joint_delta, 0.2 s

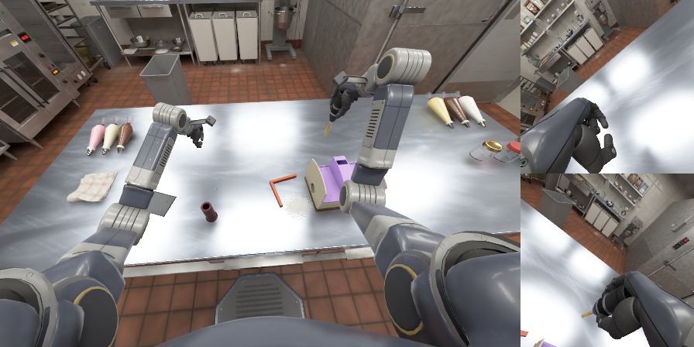R joints 19 57 -5 89 15 -101 -6, 603 -303 331, 14 0 -99, 99 0 14, 28, tips 16 27 124, 22 70 125, 7 69 124, -10 43 56, -22 41 51. L joints 24 53 -43 72 24 -77 19, 653 196 172, 0 0 -100, -100 0 0, 3, tips 17 -34 106, 18 -60 108, 6 -43 74, -10 -40 66, -21 -39 59. Torso joints 583. Base. Camera 108 -9 676, 59 -4 -80, -7 -100 0

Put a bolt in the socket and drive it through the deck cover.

R497502498501498498503485t502529489i498485496m500485493r500500500l501499501 L503499501500502502497501t500500500i500500499m500500500l500500500 B499465500
